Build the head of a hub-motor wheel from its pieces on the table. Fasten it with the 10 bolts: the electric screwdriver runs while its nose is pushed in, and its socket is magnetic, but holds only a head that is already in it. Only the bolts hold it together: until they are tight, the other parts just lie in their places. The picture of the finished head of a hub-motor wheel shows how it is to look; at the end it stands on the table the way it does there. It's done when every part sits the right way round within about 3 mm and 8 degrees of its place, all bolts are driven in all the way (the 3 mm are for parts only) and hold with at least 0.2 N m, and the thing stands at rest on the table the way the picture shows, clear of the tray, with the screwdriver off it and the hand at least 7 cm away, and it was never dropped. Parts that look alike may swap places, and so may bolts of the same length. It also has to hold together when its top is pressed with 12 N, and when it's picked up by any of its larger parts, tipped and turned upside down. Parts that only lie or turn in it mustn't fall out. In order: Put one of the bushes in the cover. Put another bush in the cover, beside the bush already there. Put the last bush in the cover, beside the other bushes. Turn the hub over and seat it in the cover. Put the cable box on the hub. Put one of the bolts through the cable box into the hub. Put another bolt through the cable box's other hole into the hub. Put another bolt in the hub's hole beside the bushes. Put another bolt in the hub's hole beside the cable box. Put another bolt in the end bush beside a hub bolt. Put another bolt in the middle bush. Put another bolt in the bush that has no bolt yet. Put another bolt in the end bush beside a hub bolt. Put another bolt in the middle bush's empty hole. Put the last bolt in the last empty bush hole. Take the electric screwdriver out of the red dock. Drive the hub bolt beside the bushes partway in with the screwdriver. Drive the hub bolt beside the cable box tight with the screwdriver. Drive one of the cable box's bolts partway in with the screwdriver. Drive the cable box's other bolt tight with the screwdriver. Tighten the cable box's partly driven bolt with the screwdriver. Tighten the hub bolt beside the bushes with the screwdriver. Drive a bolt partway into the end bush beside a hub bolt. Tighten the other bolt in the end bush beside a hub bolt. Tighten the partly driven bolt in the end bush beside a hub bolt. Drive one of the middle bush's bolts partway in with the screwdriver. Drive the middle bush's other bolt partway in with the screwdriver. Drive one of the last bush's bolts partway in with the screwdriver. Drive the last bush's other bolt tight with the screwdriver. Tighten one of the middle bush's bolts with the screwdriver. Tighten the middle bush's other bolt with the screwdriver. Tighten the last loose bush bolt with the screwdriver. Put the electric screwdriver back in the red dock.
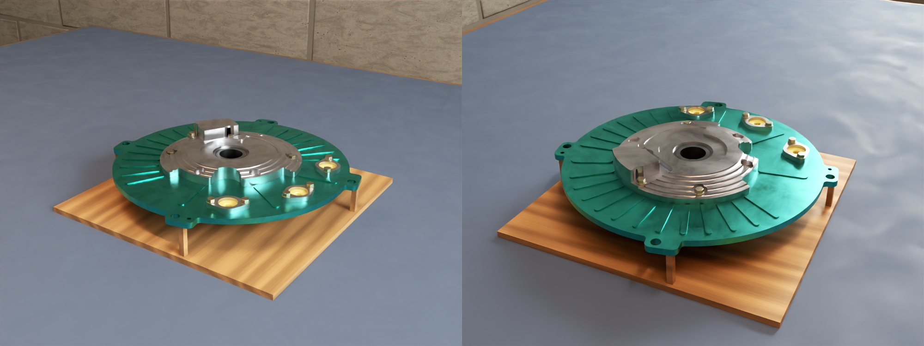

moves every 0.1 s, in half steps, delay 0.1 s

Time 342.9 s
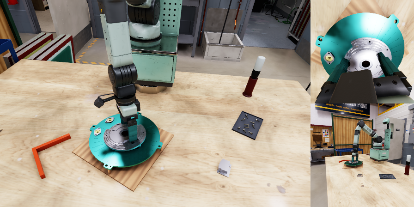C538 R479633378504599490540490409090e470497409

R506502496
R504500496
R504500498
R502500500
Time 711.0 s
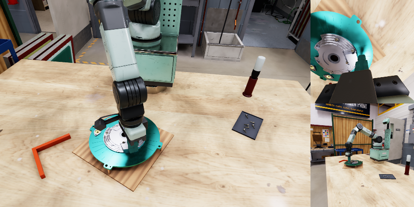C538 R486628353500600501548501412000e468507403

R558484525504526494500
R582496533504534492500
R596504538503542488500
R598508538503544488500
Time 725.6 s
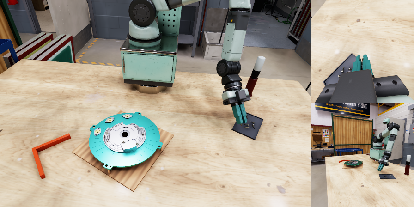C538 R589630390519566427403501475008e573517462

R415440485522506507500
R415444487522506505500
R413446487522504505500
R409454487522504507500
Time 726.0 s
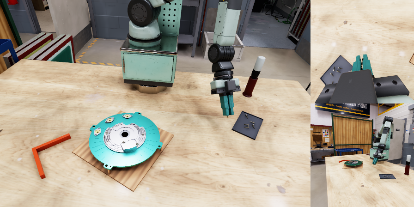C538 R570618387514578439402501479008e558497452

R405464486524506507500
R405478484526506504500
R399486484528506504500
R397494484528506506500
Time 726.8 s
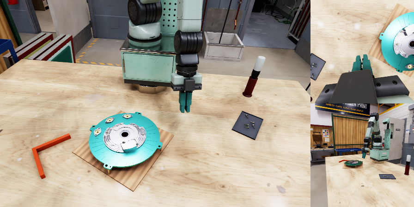C538 R527610382504596474401501487008e519479431

R393502486528506504500
R393502484528506502500
R395502484528506502500
R397506484526506502500
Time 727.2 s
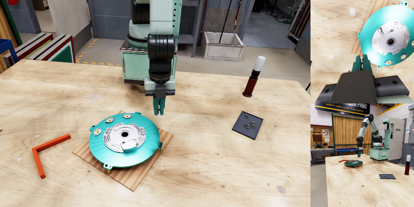C538 R504611379502600494400501492008e502480423

R397512484526506502500
R403518486526506502500
R405524484526506502500
R409532483526506502500
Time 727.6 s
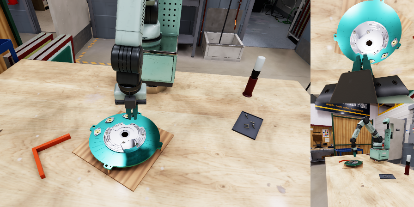C538 R481613376501599515400501497008e490487415

R411536485526504502500
R419536491522504501500
R423536493520504501500
R431534492516504501500
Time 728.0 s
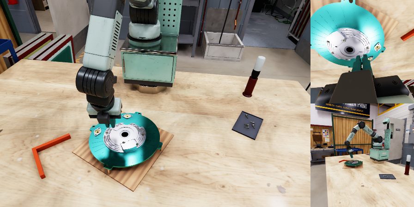C538 R463621373501594533400501501008e480501404

R443530491514504501500
R455526493512502499500
R468524494508502500500
R482520497504502502500
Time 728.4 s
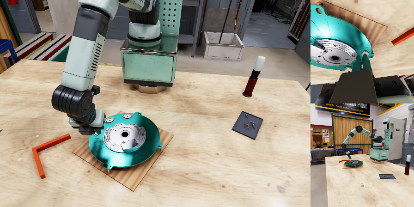C538 R451627372502590543400501503008e473513399

R492518500
hold
R500504500
hold
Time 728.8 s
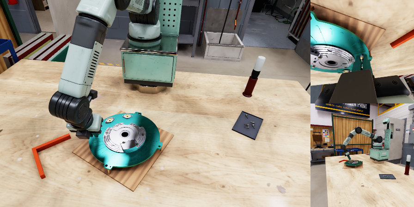C538 R449630372502590544400500503008e471518397

hold
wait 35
R500504500
R498506500
R498506500
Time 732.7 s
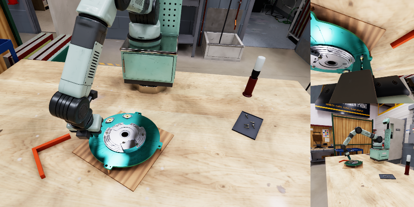C538 R449631372502590544400500503008e471518397

R498506500
R500506500
R500504500
R500504500
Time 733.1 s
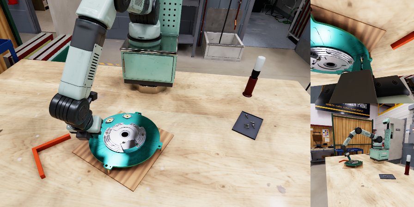C538 R449632372502590544400500503008e471519397

R500504500
R500504500
R500504500
R500504500
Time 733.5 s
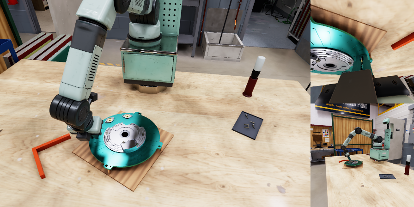C538 R449633372502590544400500503008e471520396

R500500500
hold
hold
hold
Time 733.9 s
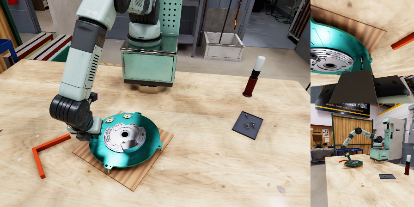C538 R449633372502590544400500503008e471519396

hold
hold
hold
hold
hold
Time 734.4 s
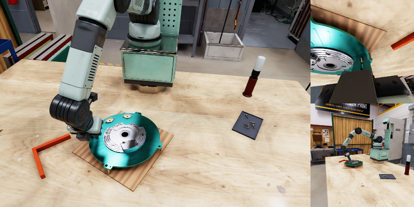C538 R449633372502590544400500503008e471519396

hold
hold
hold
hold
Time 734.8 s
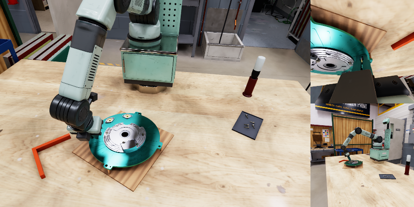C538 R449633372502590544400500503008e471519396

R502502500
hold
R502504500
hold
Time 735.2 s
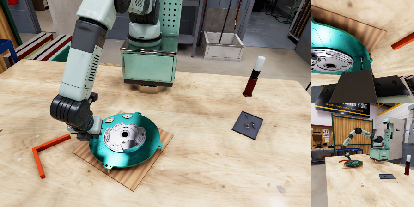C538 R449633372502590544400500503008e471520396

hold
hold
R500500502
R498502502
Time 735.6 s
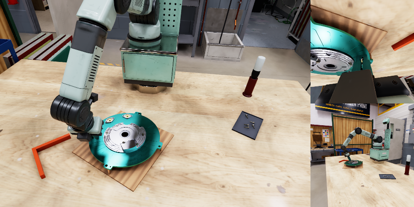C538 R449633372502590544400500503008e471520396

hold
R498502500
R498502500
R498502500
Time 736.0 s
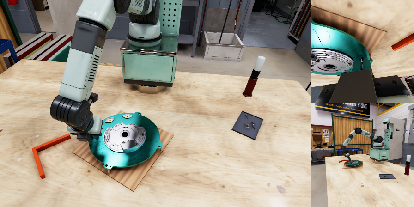C538 R449633372502590544400500503008e471520396

R500502498
hold
R502502498
R502502500
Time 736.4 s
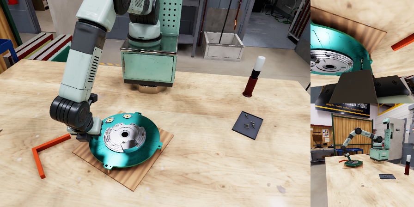C538 R449633372502590544400500504008e471520396

hold
hold
R502502502
hold
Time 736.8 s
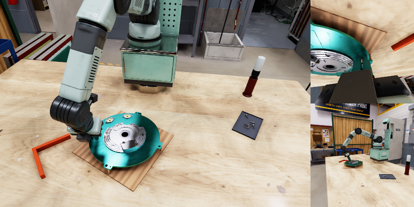C538 R449634372502590544400500503008e471520396

hold
hold
hold
Re486500503
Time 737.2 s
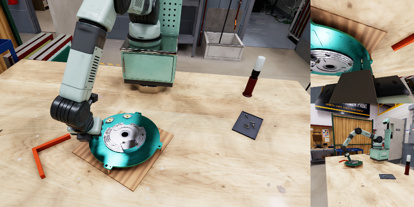C538 R449634372502590544400500503008e471520396

hold
hold
hold
hold
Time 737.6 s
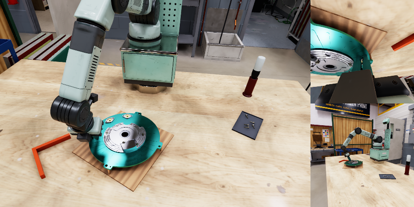C538 R449634372502590544400500503008e469520397

R500502500500500500515
R500502500500500500504
hold
hold
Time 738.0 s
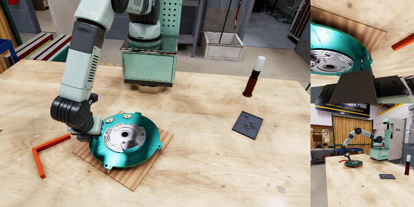C538 R449633372502590544400500504011e469520397

hold
hold
hold
hold
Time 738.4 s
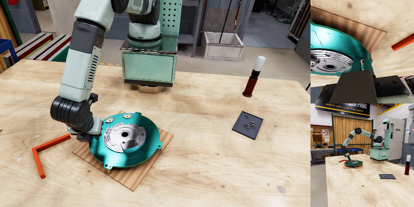C538 R449634372502590544400500504012e469520397

hold
hold
hold
hold
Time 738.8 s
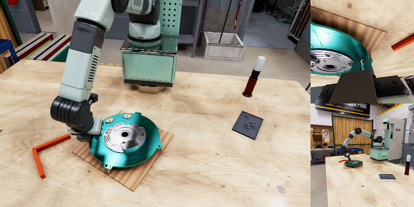C538 R449634372502590544400500504012e469520397

hold
hold
hold
hold
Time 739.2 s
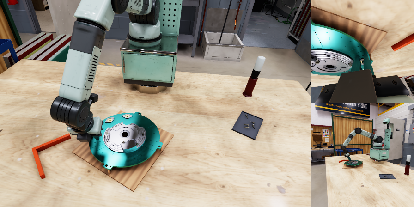C538 R449634372502590544400500503012e469520397

hold
hold
hold
hold
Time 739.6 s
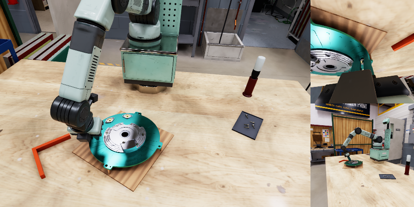C538 R449634372502590544400500503012e469520397

hold
hold
hold
hold
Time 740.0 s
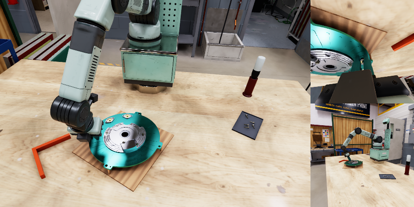C538 R449634372502590544400500503012e469520397

hold
hold
hold
hold
